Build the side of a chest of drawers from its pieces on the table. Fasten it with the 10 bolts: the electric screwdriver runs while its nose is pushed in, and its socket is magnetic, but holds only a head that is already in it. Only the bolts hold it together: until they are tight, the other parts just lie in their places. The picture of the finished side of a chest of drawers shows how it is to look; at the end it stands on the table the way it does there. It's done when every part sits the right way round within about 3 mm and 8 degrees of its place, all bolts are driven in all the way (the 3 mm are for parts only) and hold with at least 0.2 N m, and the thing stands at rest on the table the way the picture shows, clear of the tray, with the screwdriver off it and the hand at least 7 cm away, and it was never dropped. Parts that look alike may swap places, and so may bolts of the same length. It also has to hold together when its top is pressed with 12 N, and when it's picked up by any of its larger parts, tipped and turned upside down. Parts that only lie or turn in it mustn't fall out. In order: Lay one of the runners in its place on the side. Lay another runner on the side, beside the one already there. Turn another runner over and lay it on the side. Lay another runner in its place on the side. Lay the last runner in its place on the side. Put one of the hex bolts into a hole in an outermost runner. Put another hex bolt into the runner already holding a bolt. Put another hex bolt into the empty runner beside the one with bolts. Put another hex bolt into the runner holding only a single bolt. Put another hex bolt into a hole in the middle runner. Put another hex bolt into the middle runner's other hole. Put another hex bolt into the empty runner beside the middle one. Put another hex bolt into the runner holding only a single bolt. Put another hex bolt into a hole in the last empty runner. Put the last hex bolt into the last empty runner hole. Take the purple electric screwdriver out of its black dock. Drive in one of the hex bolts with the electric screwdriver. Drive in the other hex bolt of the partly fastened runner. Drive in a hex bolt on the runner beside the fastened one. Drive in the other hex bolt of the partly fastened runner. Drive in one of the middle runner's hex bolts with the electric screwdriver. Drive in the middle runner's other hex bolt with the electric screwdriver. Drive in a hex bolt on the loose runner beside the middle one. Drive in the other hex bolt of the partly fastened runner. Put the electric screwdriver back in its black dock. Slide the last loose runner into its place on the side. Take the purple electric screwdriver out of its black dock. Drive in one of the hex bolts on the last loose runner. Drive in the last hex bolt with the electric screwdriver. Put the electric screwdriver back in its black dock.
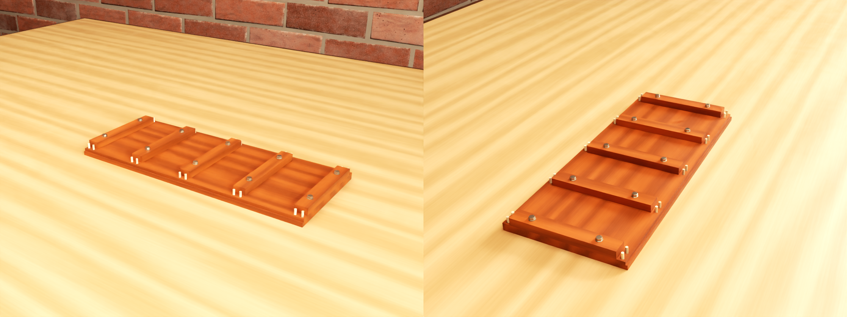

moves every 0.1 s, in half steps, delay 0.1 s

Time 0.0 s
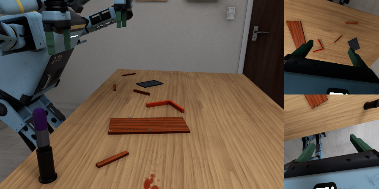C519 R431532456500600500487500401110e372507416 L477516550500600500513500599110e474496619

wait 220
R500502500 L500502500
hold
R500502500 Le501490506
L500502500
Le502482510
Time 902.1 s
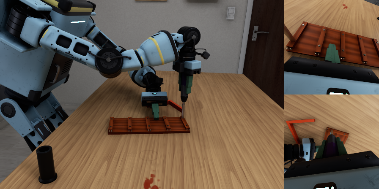C519 R545574477501600501554500416029e473542460 L517603474506550413400500493000e476563588

R503470491
R501466480
R498460464500498500500e503474459
R484460442500496500500e491472414
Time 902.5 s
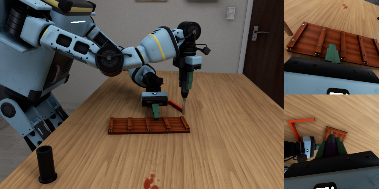C519 R545567474501600500554500416029e474539456 L518603474506550413400501493000e476563588

R464470423500494500500e477478388
R451478413500492502500e464484382
R448476410502490502500e456482388
R446478408502490502500e452482399
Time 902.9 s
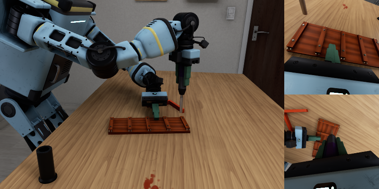C519 R537560458502600500558499418029e467535432 L518603474506550413400501493000e476563588

R445476406500490502500e447476406
R445478406500490502500e441464407
R445478406500490502500e435452408
R445476404500490502500e431446415
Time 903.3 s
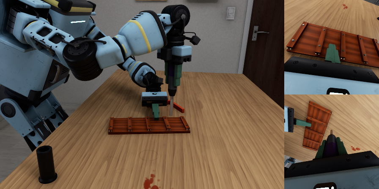C519 R524555439501600500564499423029e454527412 L518603474506550413400501493000e476563588

R447476404500490502500e428444425
R447476406500490500500e426442434
R446476410500492500500e426452446
R443480418502492500500
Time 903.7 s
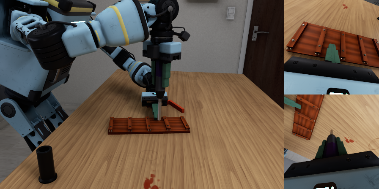C519 R512550418501600500569499428029e439516398 L518603474506550413400501493000e476563588

R443484427500490500500
R438488436500490502500
R435486442500490502500
R433490451500490502500
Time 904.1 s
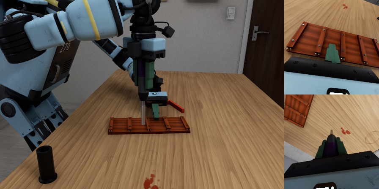C519 R499546404501600501574500433029e424514391 L518603474506550413400501493000e476563587

R430494459500492500500
R426496468500492500500
R423500475500490502500
R423502479500490502500
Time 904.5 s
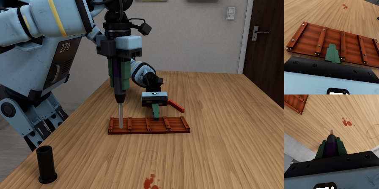C519 R482545396501600500579499438029e406510387 L518603474506550413400501493000e476563587

R425500478500492500500
R425498476500492500500
R425500476500490502500
R423500477500490502500
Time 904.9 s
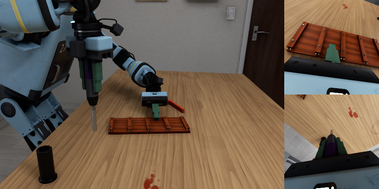C519 R466545391501600500583499444029e388504387 L518603474506550413400501493000e476563587

R423502477500490500500e416476517
R423502475500490500500
R425502476500492500500
R434506483500494502500
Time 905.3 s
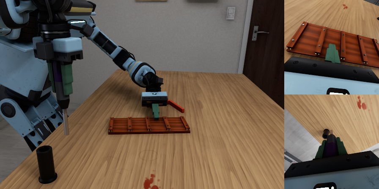C519 R448546386501600500587499450029e370499392 L517603474506550413400501493000e476563588

R446512493500494502500
R467522500
R485532505500498500500
R497528505
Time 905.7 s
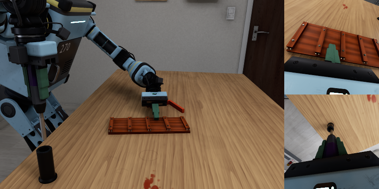C519 R438549385501600500588500453029e362496396 L517603474506550413400501493000e476563588

R502518500
hold
hold
R502500500
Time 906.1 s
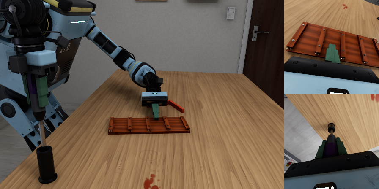C519 R438553386501600500589499454029e362496396 L517603474506550413400501493000e476563588

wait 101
R502502500
R502506500
R502518498
R502532498
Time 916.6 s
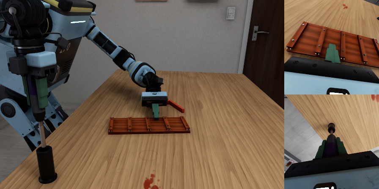C519 R438555386501600500589499454029e361496396 L517603474506550413400501493000e476563588

R502544500e504508497
R502550500
R502554500
R502554500
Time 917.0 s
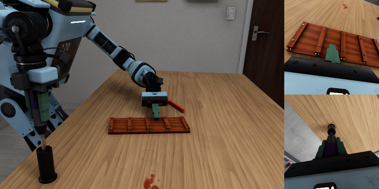C519 R437566386501600500589500454029e362497395 L517603474506550413400501493000e476563588

R502552500
R502546500
R502536500
R504522499
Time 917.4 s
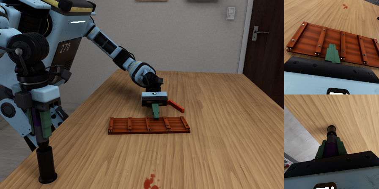C519 R437576386501600500589500454029e365497394 L517603474506550413400501493000e476563588

R504510497
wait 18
L499530506
L499526506
L499518506
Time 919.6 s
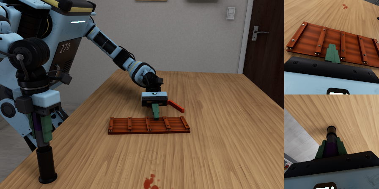C519 R438577386501600500589500454029e365497394 L517603474506550413400500493000e476563588

L499510504
R502502500500500500522 L498504502
L498502502
hold
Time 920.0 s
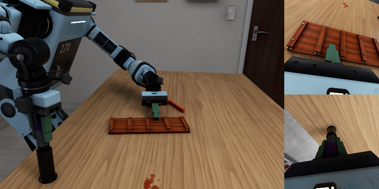C519 R438577386500600500589500454038e365497394 L517603475505552415400500494000e477562588

L500502500
R500500500 L500500500
R500494500 L499492504
R500480500 L500480510
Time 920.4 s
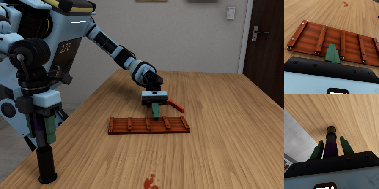C519 R438577386501600500589500454051e365497394 L517602475505553415400500494000e478562589

R498456500e489502504 L500466512
R500434500 L500452512500500500540
R502420500 L499432506
R500420500 L499426504
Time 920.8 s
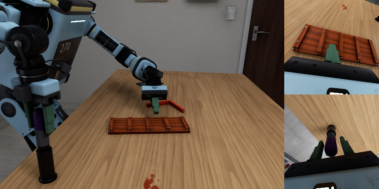C519 R438566385501600500589499454051e362497395 L517594478506553415400500493005e480558593

R500428500 L500420498
R500446500 L500432498
R500470500 L500454498
R500488498 L500478500
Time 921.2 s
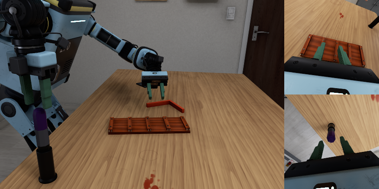C519 R438552386501600500589499454051e361496396 L517578478506553415400500493040e484552595

hold
hold
hold
hold
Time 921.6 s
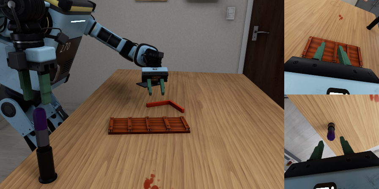C519 R438551385501600500589500454051e361496396 L517576478505553415400500494040e484552595

hold
hold
hold
hold
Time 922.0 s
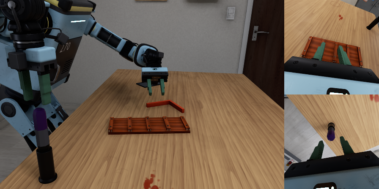C519 R438551385501600500589500454051e361496396 L517576478505553415400500494040e484552595

hold
hold
hold
hold
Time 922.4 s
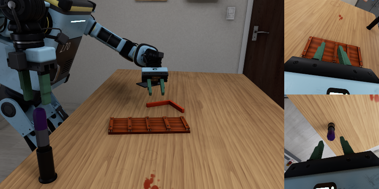C519 R438551385501600500589500454051e361496396 L517576478505553415400500494040e484552595

done
